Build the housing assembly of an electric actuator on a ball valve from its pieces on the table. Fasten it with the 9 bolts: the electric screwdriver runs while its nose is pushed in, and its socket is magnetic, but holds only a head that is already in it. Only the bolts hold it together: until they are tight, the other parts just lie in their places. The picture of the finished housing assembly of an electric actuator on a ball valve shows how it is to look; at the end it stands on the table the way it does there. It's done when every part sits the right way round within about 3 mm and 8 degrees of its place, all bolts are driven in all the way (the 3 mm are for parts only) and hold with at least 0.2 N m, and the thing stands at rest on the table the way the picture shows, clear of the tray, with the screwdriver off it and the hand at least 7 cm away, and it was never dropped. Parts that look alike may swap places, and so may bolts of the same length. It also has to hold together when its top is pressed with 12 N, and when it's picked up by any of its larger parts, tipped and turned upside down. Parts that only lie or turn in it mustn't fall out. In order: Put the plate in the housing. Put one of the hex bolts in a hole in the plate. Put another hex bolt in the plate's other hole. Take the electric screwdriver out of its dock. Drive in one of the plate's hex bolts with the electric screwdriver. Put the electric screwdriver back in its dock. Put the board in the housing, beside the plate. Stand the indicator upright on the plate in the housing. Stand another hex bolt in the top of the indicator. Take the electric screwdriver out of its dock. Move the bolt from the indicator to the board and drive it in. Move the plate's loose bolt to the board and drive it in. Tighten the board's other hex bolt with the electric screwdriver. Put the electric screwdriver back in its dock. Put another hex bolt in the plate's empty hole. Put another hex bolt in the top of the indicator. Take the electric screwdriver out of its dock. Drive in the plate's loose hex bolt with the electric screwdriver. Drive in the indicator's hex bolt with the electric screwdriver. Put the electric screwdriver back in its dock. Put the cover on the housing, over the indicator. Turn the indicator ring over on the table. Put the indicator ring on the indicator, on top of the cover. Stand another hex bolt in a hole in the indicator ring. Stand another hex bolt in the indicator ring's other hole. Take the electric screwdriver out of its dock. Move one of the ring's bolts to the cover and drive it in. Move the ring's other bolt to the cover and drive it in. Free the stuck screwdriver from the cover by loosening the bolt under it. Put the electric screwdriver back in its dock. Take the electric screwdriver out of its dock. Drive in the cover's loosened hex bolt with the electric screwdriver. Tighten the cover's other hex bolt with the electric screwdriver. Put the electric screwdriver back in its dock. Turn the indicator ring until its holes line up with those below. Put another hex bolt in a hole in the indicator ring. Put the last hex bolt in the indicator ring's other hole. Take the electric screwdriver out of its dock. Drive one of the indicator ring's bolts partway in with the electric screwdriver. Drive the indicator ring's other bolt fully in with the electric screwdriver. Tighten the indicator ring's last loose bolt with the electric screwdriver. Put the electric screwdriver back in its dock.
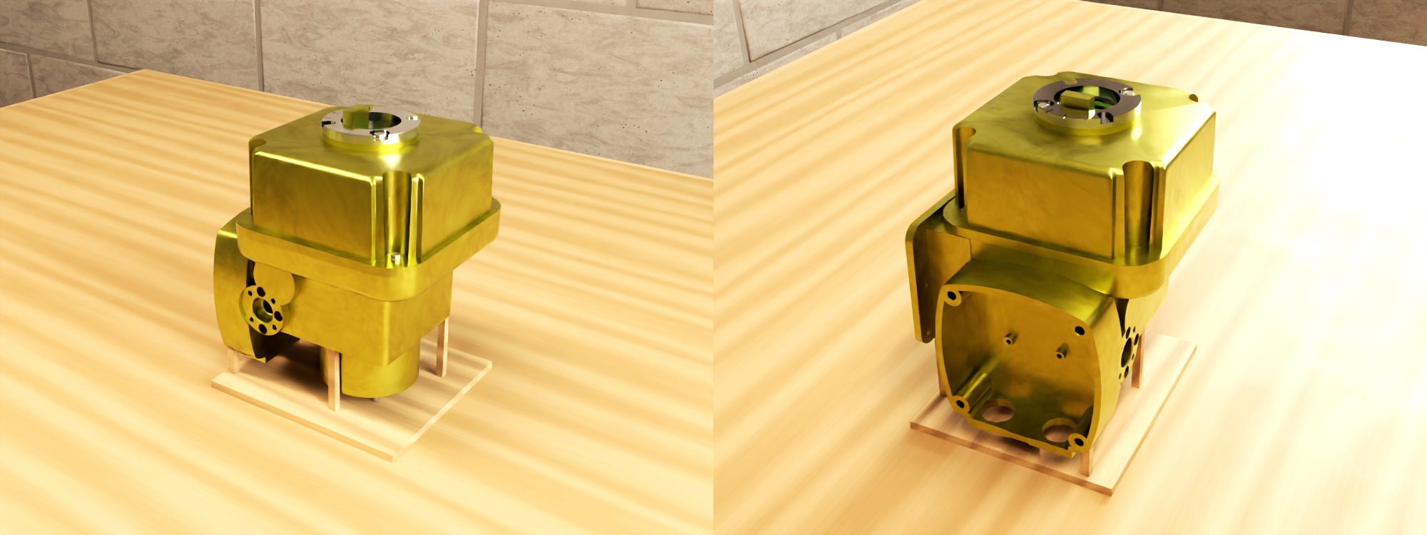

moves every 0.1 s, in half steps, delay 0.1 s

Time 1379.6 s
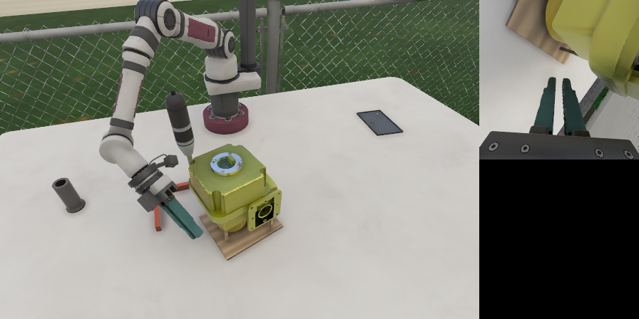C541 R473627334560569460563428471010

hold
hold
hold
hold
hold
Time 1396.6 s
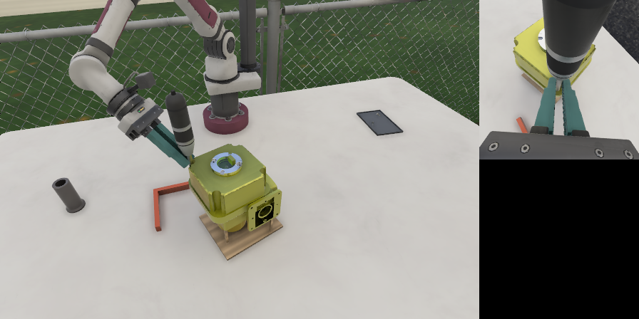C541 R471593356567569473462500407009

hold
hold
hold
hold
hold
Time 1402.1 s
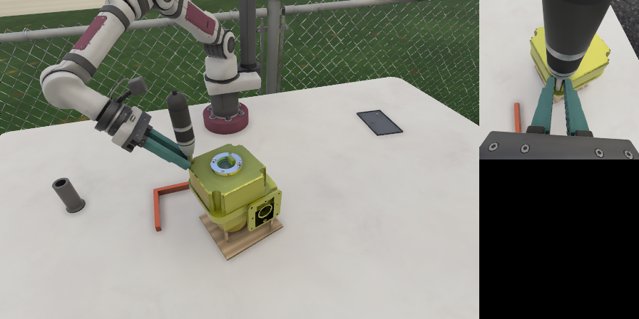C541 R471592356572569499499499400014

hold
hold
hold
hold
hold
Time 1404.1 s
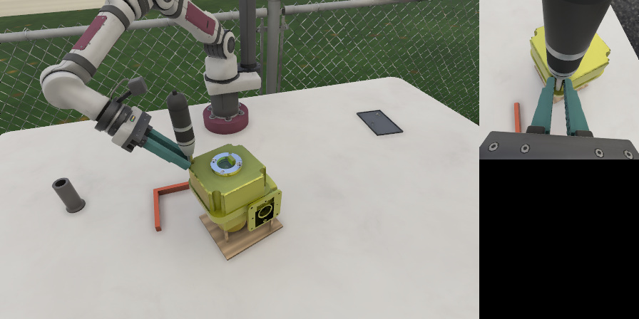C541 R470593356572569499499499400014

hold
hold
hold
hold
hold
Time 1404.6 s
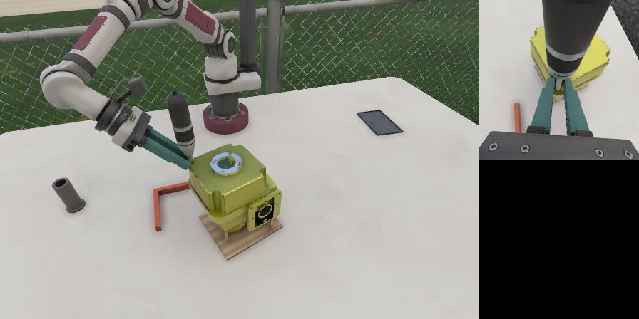C541 R470593356572569499499499400014

hold
hold
hold
hold
hold
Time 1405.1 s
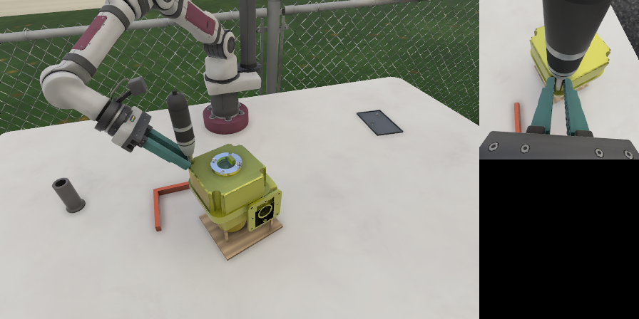C541 R470593356572569499499499400014

hold
hold
hold
hold
hold
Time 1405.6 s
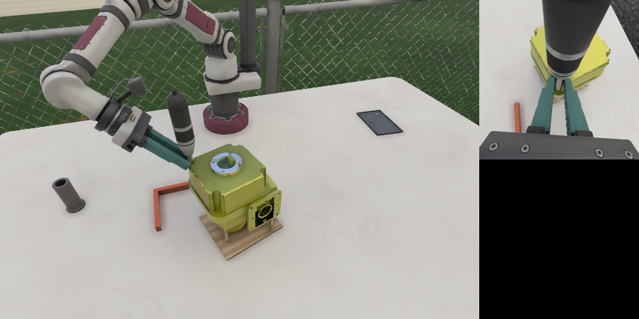C541 R470593356572569499499499400014

hold
hold
hold
R502500499500508500500
R504500500500518500500
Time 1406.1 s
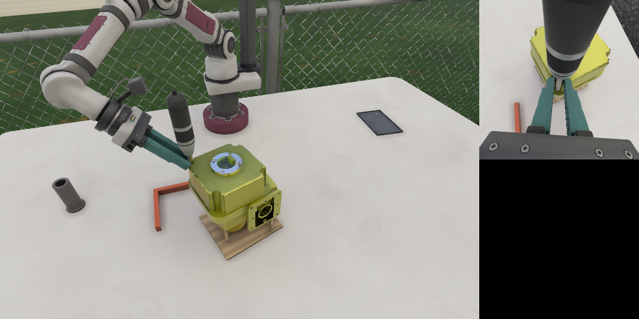C541 R471593356572569497497499400014

R504500500500526500500
R503500501500528500500
R501500502502528499500
R501500502502528499500
R500498500500528500500
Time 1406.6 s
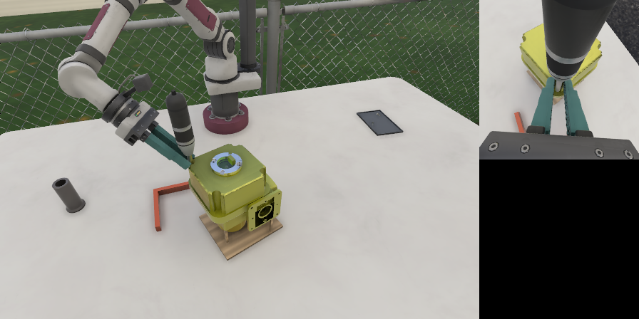C541 R471593356569569480472500404014

R500498500500528500500
R500500500500520500500
hold
R500502500500502500500
hold
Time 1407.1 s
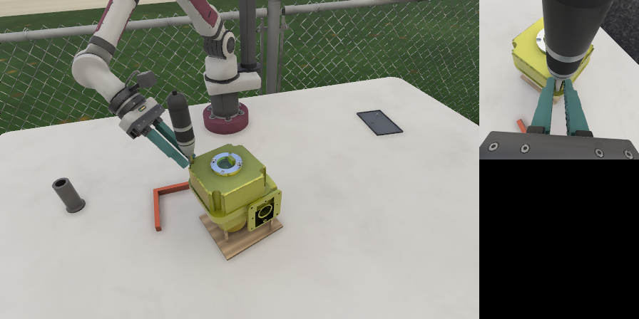C541 R471592356566569470459500409014

hold
hold
hold
hold
hold
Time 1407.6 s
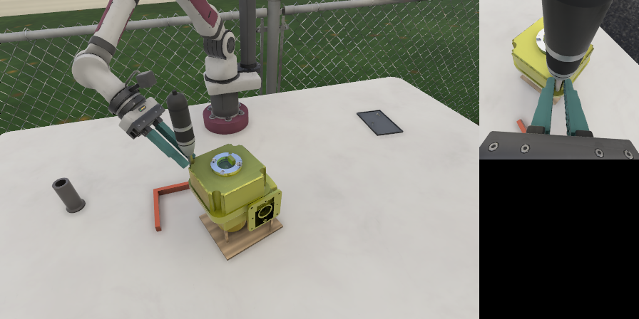C541 R471592356566569470458500409014

R502502499501500502486
hold
hold
hold
R502500499
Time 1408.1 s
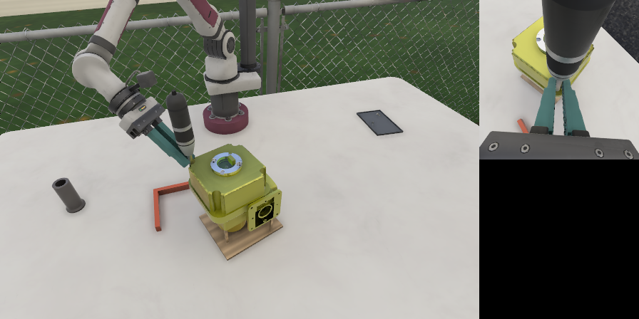C541 R471592356565570470458500409009

hold
hold
hold
hold
hold
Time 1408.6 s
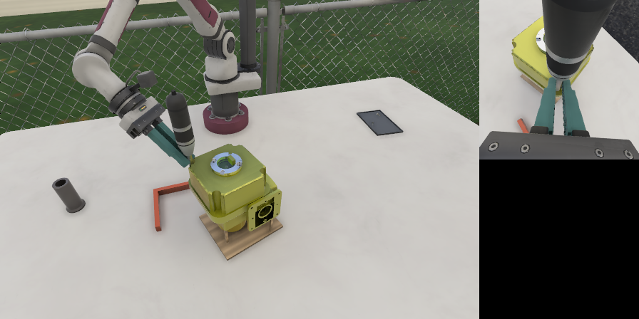C541 R471592356565570470458500409009

R502500499499490498500
R502500499499474498500
R501500497499464498500
R501500497499462498500
R501502497499462498500
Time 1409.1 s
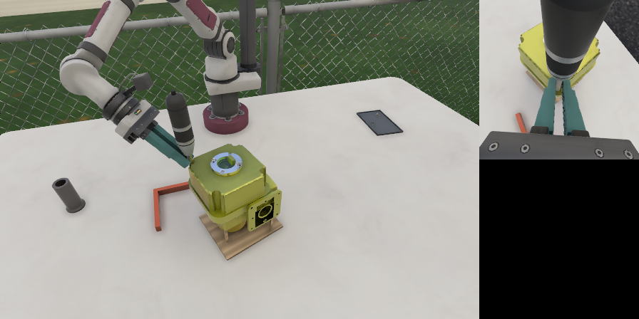C541 R471592356570569486480500402009

R503502496500462500500
R503502496498474501500
R504502498497488499500
hold
hold
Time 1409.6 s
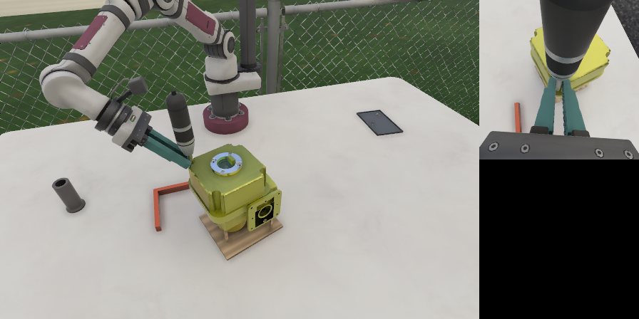C541 R471592356572570499499499400009

hold
R502502499500500500514
R502502499500500500506
hold
hold
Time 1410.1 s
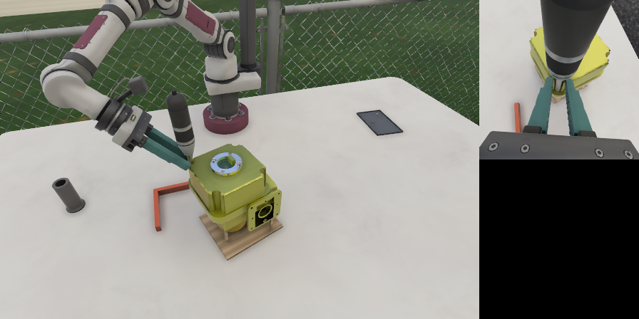C541 R471592355572570499499499400019

hold
hold
hold
hold
hold
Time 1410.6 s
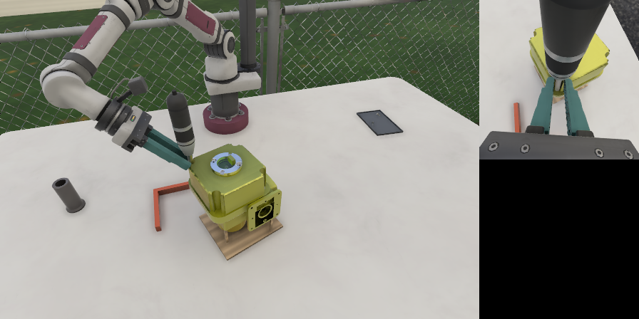C541 R471592355572570499499499400015

hold
hold
hold
hold
hold
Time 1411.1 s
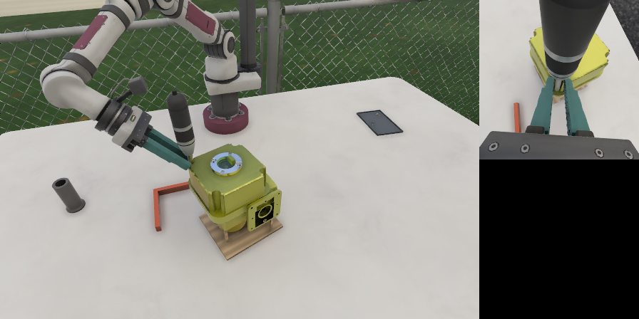C541 R471592355572570499499499400015

hold
hold
R503502501502506499500
R503500501500518500500
R503500501500526500500
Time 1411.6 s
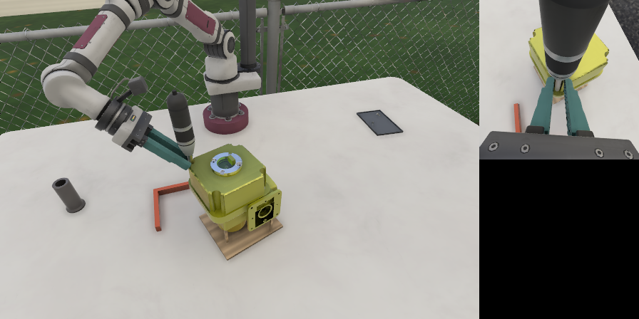C541 R471592355572569495493499400015

R503500501500528500500
R501500502500528500500
R499500503500528500500
R498500501502528499500
R498500501502528499500
